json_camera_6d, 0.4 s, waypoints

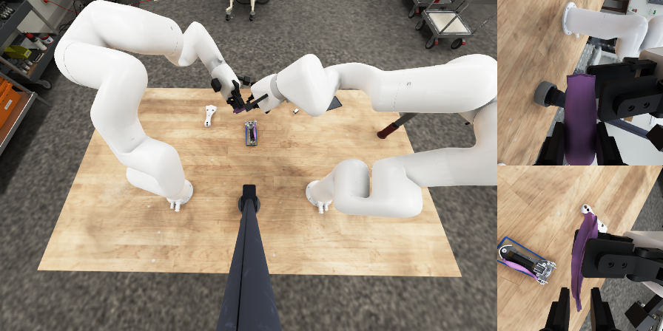R 21 -250 649, -51 -3 86, -50 -80 -33, 20. L -42 -243 660, 49 87 2, 37 -19 -91, 30. Camera 782, 0 -36 -93
{"right": {"position": [0.021, -0.250, 0.649], "rotation": [-0.699, 0.597, -0.393, -0.501, -0.801, -0.327], "gripper": 0.020}, "left": {"position": [-0.042, -0.243, 0.660], "rotation": [0.793, -0.450, 0.411, 0.367, -0.186, -0.911], "gripper": 0.030}}

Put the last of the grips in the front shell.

{"right": {"position": [0.018, -0.250, 0.652], "rotation": [-0.701, 0.595, -0.392, -0.497, -0.803, -0.329], "gripper": 0.020}, "left": {"position": [-0.042, -0.243, 0.660], "rotation": [0.792, -0.450, 0.412, 0.367, -0.188, -0.911], "gripper": 0.020}}
